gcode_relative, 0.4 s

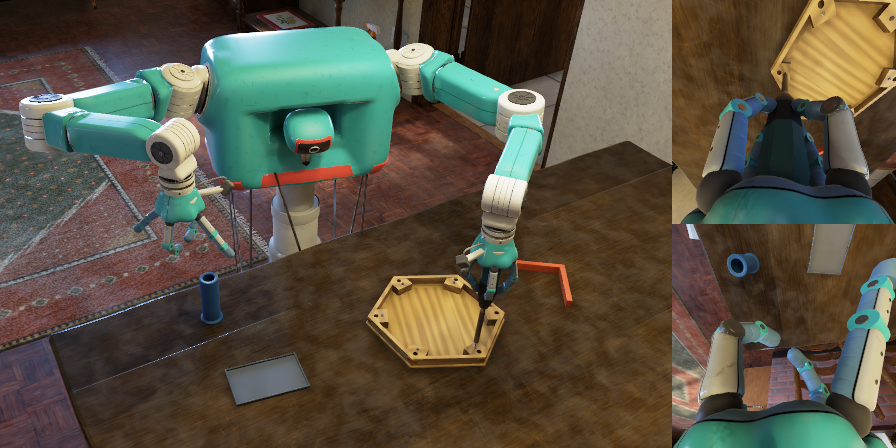R 433 -319 280, 0 0 -100, 80 -61 0, 16, tips 0 -15 111, 95 0 110, 0 15 111, -96 0 109. L 585 237 189, 1 2 -100, -41 -91 -2, 26, tips 0 20 121, 20 0 122, 0 -20 122, -20 0 122. Base. Camera 1527 -386 1104, -77 25 -58, 28 96 4

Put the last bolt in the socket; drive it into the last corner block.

T2 G91 G1 X-0.2 Y-0.6 Z-9.8 A0.0 B0.0 C0.0 S11.3
